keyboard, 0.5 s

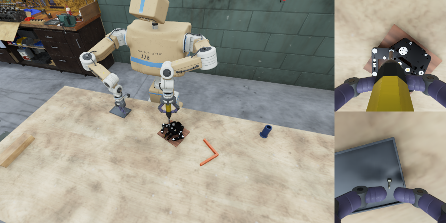R -368 896 826, 0 100 0, 71 0 -70, 8, tips 0 -13 130, 0 12 131. L -27 762 690, -2 100 -1, 100 2 -3, 28, tips 0 23 130, 0 -21 130. Base. Camera 916, -3 73 68, 100 5 0

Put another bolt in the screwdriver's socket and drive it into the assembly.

R> x1 L> f3 x14 thumb 0 12 7 index 0 -17 11
